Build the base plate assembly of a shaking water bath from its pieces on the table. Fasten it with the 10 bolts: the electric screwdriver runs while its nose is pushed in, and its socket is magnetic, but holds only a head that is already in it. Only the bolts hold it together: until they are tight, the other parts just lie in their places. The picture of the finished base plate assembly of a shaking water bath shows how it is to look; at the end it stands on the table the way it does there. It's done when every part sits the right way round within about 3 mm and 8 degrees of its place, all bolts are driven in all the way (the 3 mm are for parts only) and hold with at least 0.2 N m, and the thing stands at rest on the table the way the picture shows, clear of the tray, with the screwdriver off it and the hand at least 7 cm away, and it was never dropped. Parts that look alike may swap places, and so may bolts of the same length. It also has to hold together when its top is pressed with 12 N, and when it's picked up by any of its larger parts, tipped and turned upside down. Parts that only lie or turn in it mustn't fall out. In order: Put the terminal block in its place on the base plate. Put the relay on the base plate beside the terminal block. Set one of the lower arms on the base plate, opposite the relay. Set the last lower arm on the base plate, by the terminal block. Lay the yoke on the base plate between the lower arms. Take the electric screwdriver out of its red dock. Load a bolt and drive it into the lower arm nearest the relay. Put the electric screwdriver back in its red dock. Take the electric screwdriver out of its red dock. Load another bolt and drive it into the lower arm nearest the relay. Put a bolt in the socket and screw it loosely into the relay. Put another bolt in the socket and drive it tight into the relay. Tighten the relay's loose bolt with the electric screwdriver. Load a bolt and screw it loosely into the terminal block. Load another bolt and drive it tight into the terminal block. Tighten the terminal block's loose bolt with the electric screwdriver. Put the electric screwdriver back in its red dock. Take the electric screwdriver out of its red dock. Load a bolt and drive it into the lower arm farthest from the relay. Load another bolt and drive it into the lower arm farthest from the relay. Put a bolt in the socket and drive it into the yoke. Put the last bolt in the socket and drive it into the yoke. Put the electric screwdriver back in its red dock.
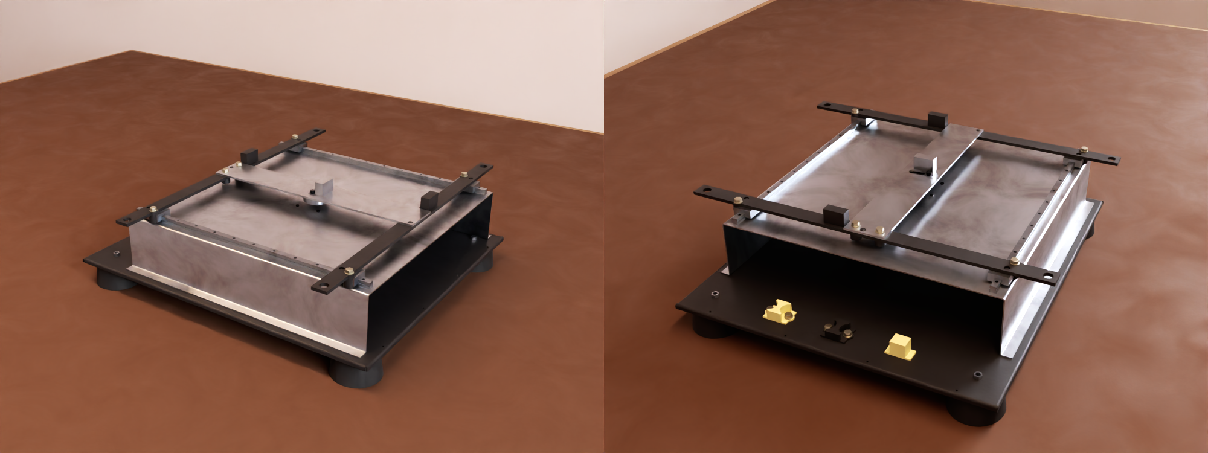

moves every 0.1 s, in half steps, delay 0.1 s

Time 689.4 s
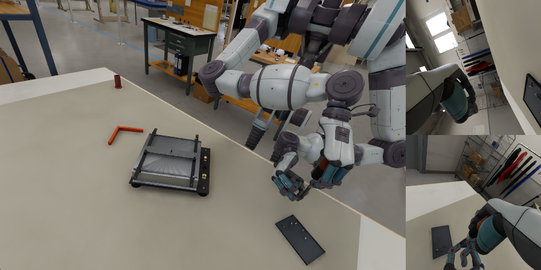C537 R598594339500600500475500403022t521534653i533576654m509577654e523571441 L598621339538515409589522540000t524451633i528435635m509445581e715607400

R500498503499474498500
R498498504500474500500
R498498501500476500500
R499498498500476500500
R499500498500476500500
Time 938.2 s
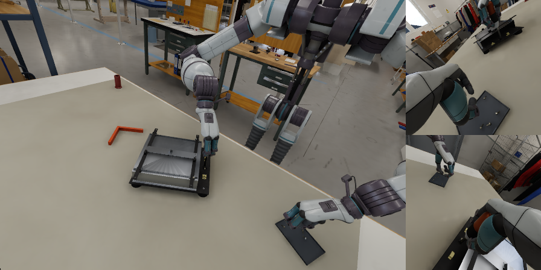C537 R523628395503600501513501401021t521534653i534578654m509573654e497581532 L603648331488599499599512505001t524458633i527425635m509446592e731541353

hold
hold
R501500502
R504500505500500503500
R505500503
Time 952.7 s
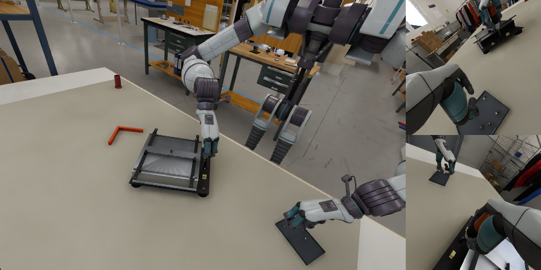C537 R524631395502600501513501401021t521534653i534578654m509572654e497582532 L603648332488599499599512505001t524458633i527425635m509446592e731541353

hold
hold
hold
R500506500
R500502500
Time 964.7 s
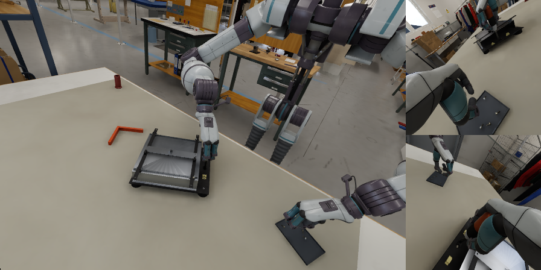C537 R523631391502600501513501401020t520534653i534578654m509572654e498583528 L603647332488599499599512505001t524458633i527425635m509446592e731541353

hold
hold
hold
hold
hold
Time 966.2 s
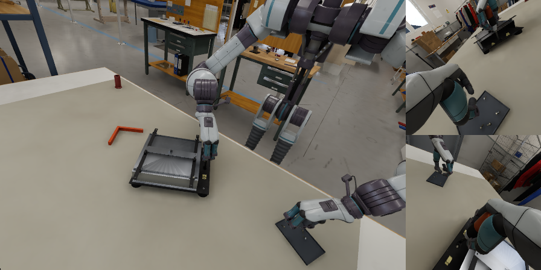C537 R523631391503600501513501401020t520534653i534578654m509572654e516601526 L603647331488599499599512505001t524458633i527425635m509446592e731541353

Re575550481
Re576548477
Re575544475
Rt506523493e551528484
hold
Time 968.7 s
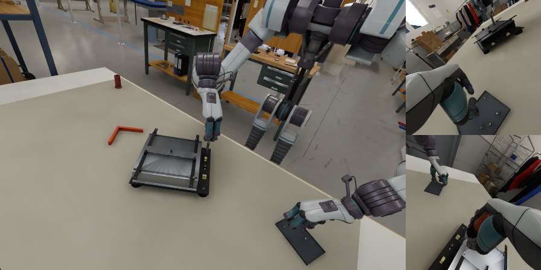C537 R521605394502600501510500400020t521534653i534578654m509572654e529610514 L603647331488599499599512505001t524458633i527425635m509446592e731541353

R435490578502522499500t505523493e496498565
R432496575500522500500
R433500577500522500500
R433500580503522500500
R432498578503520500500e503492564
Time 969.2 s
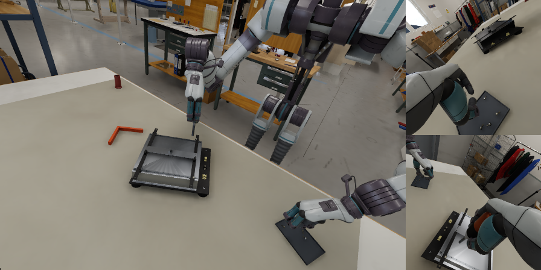C537 R504602415503600500490500401020t521534653i534578654m509572654e527608531 L603647331488599499599512505001t524458633i527425635m509446592e731541353

R429498578500520500500t505523494
R429498578500522500500
R429498578503522500500e507490553
R432498578503522500500
R435500578501522502500
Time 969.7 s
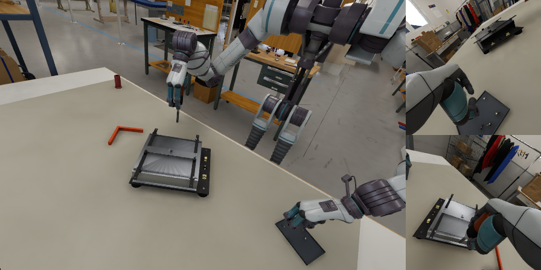C537 R484601436503600499470500405020t521534653i534578654m509572654e529606548 L603647331488599499599512505001t524458633i527425635m509446592e731541353

R436500580501522502500
R436500580501522502500e513496538
R435498578501522502500
R435500578503522500500
R433494580501522502500
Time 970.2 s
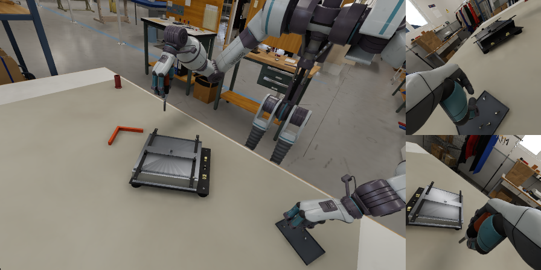C537 R467602458503600499451501413020t521534653i534578654m509572654e534604561 L603648332489599499599511505001t524458633i527425635m509446592e731541353

R436500580500522500500
R436500580500522500500e511494520
R436498577503522500500
R434498574503522500500
R432502575503522500500
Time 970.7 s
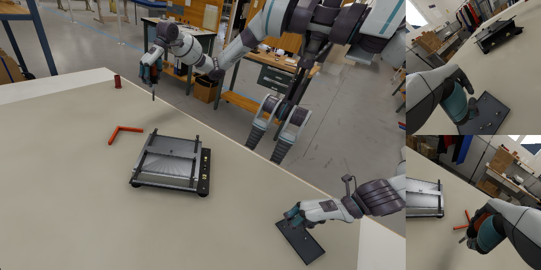C537 R448601480503600498434501425020t521534653i534578654m509572654e536602567 L603647331488599499599512505001t524458633i527425635m509446592e731541353

R432500575501522502500
R433498577501522502500
R433498577501522502500e492492506
R433498577501522502500
R433498577501522502500
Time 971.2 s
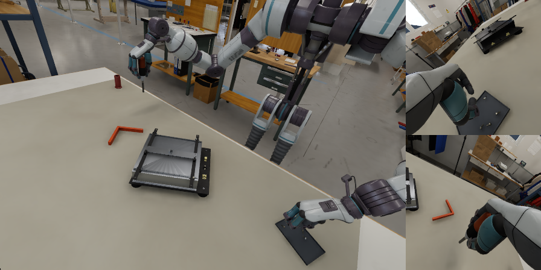C537 R430602501503600498420501440020t521534653i534578654m509572654e534599571 L603647331488599499599512505001t524458633i527425635m509446592e731541353

R433498577501522502500
R433496577501522502500
R435494578501522502500
R435494578501522502500
R435498578501522502500
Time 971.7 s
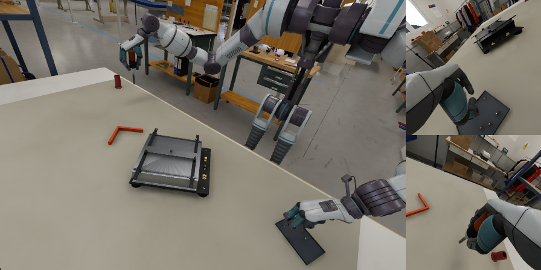C537 R412601523503600497409502458020t521535653i534578654m509572654e529594573 L603648331488599499599512505001t524458633i527425635m509446592e731541353

R432500578501522502500
R432502575501522502500
R431498576501522502500
R432498578503522503500
R432498575503522503500
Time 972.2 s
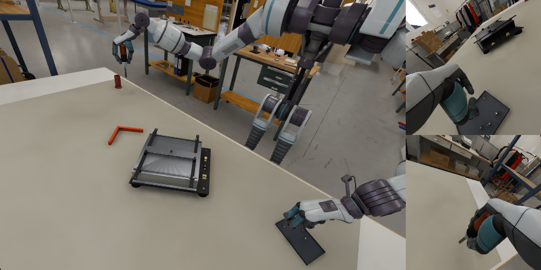C537 R393602545503600496402502478020t521535653i534578654m509572654e521588574 L603648331488599499599512505001t524458633i527425635m509446592e731541353

R435498575501522502500
R435498575501522502500
R436500577503522503500
R445510565503518503500
R458520547501514502500t504523493
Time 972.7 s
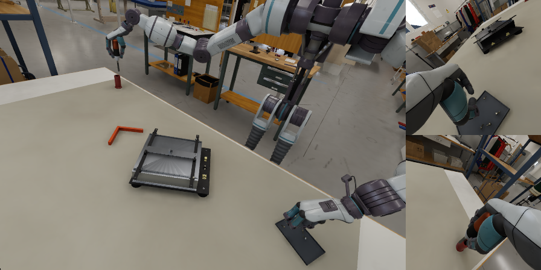C537 R376603566502600496400502498020t521535653i534578654m509572654e510577573 L603648331488599499599512505001t524458633i527425635m509446592e731541353

R476526524
R492526506503502503500
R500514497
Rt505522494
hold
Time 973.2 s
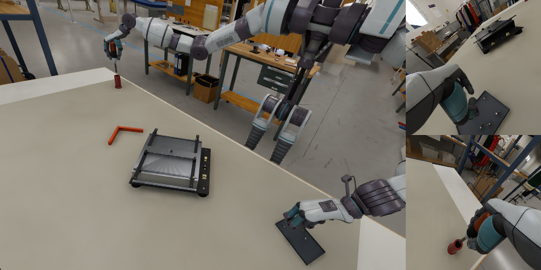C537 R370609573502600496400502505020t520535653i534578654m509572654e507575572 L603648331488599499599512505001t524458633i527425635m509446592e731541353

hold
R500500500
hold
hold
hold
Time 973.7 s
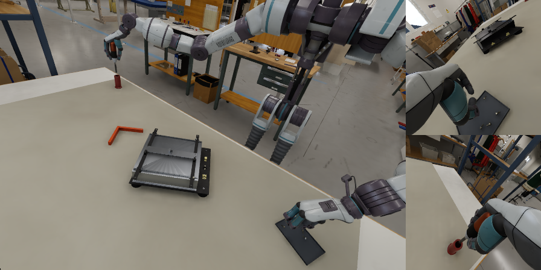C537 R370609573501600497400501505020t520535653i534578654m509572654e507575572 L603648331488599499599512505001t524458633i527425635m509446592e731541353

hold
hold
Rt506523493
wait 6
R500500500
R500510500
R501520502
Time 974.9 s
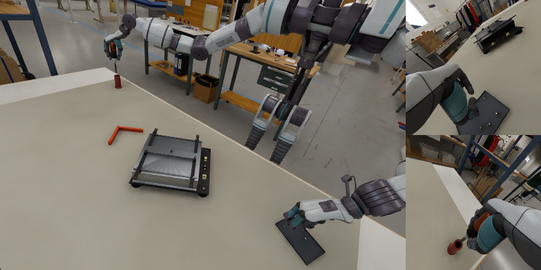C537 R370610573501600497400501505020t520535653i534578654m509572654e507575572 L603648331488599499599512505001t524458633i527425635m509446592e731541353

R501528502
R500536503
R500548503
R503556503
R503556503
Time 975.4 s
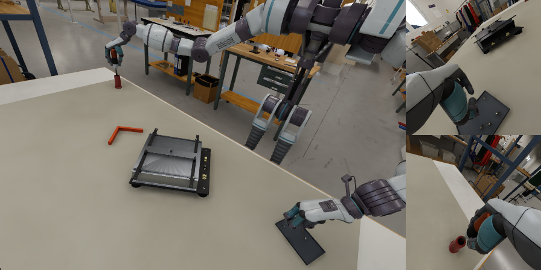C537 R370621574501600497400501505020t520535653i534578654m509572654e508577570 L603648331488599499599512505001t524458633i527425635m509446592e731541353

R503550500
R502538499
R502524499
hold
hold
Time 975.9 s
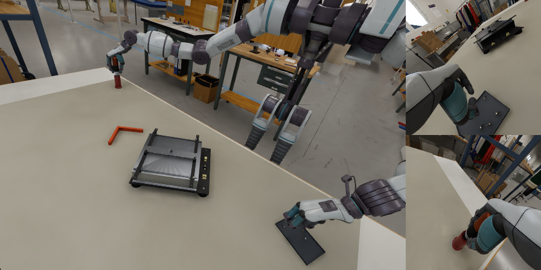C537 R370632574501600497400501505020t520535653i534578654m509572654e509580568 L603648331488599499599512505001t524458633i527425635m509446592e731541353

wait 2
R500498500
R500500500
R500504500
R500506500
R500508500
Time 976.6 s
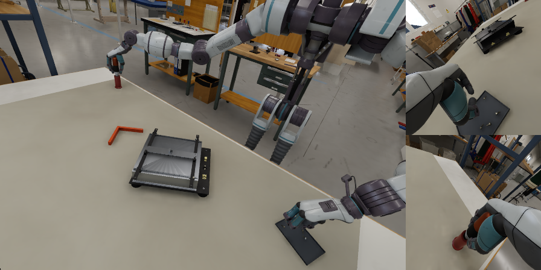C537 R370633574501600497400501505020t520535653i534578654m509572654e509580568 L603648331488599499599512505001t524458633i527425635m509446592e731541353

R499508498
R500508497
R500504500
R500502500
hold
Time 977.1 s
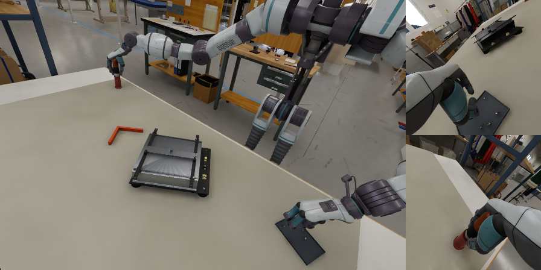C537 R370635573501600497400501505020t521535653i534578654m509572654e509580567 L603648331488599499599512505001t524458633i527425635m509446592e731541353

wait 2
R498502501t504520494i497484494
Rt502509498i498493498m500499500
Rt500501500i500501500m500501500
Rt500499500
Ri500501500m500502500
R500502500i500501500m500502500
Rt500499500i500502500m500503500
Rt501496500i500506500m500507500
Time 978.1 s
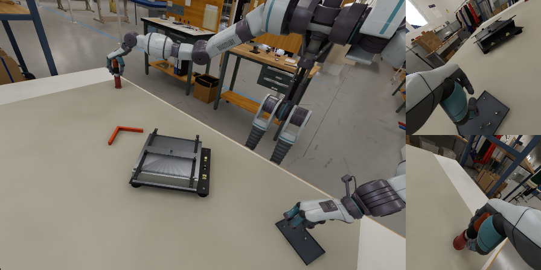C537 R370635573501600497400501505025t520532653i534580654m509573654e509580567 L603648331488599499599512505001t524458633i527425635m509446592e731541353

Rt501492500i500509500m500513501
Rt501490500i500511500m500516501
Rt500490500i500511500m500515501
Rt500491500i500510500m500512500
Rt500495500
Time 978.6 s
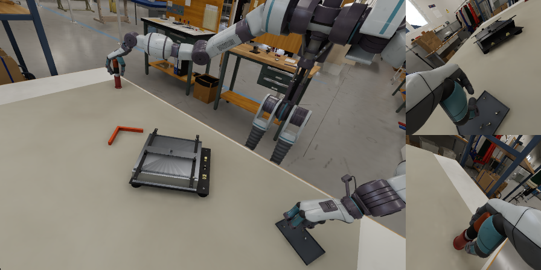C537 R370635573501600497400501505049t521522653i534593654m509591655e509580567 L603648331488599499599512505001t524458633i527425635m509446592e731541353

Ri500502500
hold
hold
Rt500501500
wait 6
R500498500
R500488500
R500476500
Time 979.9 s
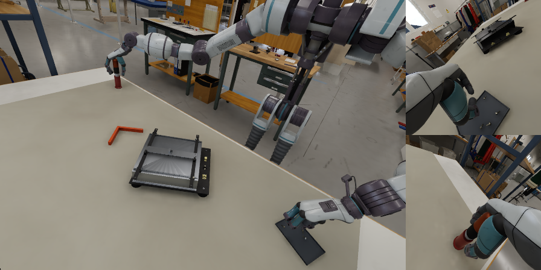C537 R370635573501600497400501505060t521518653i534598654m509598654e509580567 L603648331488599499599512505001t524458633i527425635m509446592e731541353

R498458501
R498442501
R500426500
R502416499
R502414499
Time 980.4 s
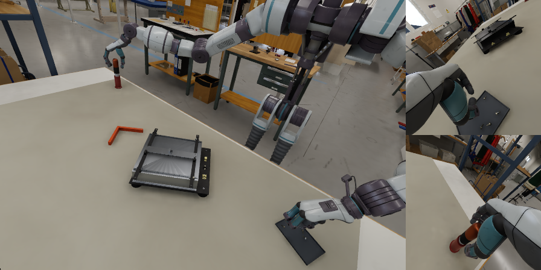C537 R370622573501600497400501505060t521518653i534598654m509598654e509578570 L603647331488599499599512505001t524458633i527425635m509446592e731541353

R500418500
R503432507502500499500
R507450515503500500500
R512474521503500500500
R512490521503500500500
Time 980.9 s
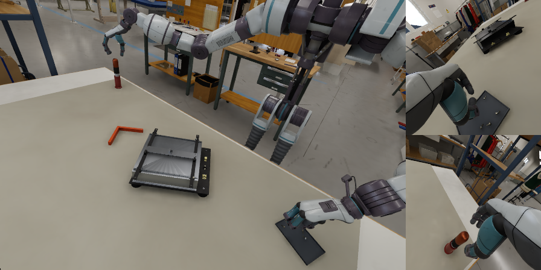C537 R371602576500600498400500505060t521518653i534598654m509598654e508574574 L603648331488599499599512505001t524458633i527425635m509446592e731541353

R508498514
hold
hold
hold
hold
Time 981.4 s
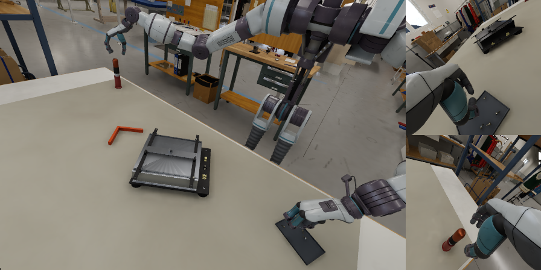C537 R373601578500600499400500505060t521518653i534598654m509598654e509574576 L603648331488599499599512505001t524458633i527425635m509446592e731541353

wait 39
R496506495
R493514488499500498500
R488528479
R486546473
R490562475497500500500
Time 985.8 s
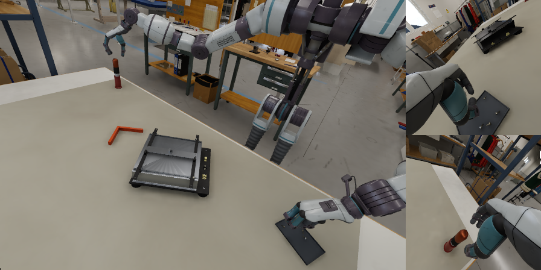C537 R371604575501600499400501505060t521518653i534598654m509598654e508574574 L603647331488599499599512505001t524458633i527425635m509446592e731541353

R499570486
R501574494
R502576499501500502500
R502570499
R500562497
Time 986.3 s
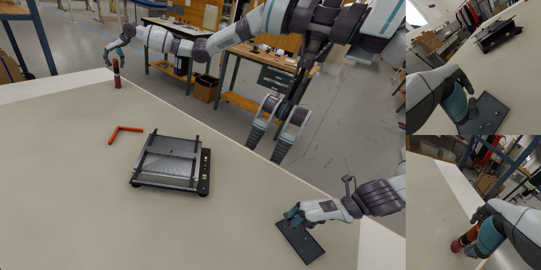C537 R370623572501600498400502505060t521518653i534598654m509598654e509579569 L603647331488599499599512505001t524458633i527425635m509446592e731541353

R499546498
R500528500
R500516500
R500510500
R501508502
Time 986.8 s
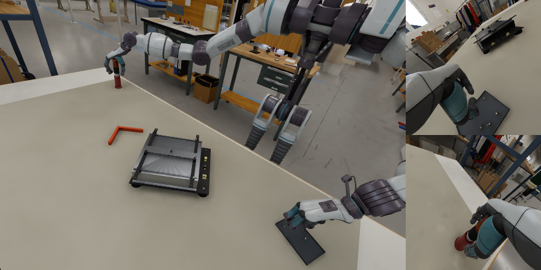C537 R370634571501600498400501505060t521518653i534598654m509598654e509581567 L603647331488599499599512505001t524458633i527425635m509446592e731541353

hold
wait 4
Rt500504500i500496500m500496500
Rt500505500i500495500m500495500
Rt500505500m500495500
Rt500505500i500495500m500495500
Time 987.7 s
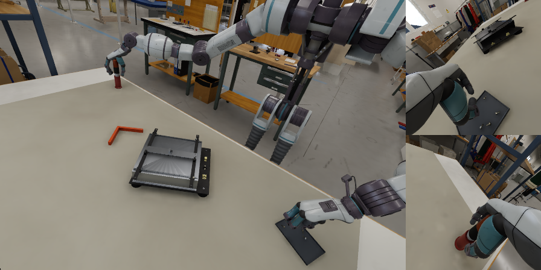C537 R370635572501600498400501505054t521521653i534595654m509595654e509581567 L603648331488599499599512505001t524458633i527425635m509446592e731541353

Rt500504500i500495500m500495500
Rt500504500i500495500m500495500
Rt500505500i500495500m500495500
Rt500505500i500495500m500495500
Rt500505500i500495500m500495500
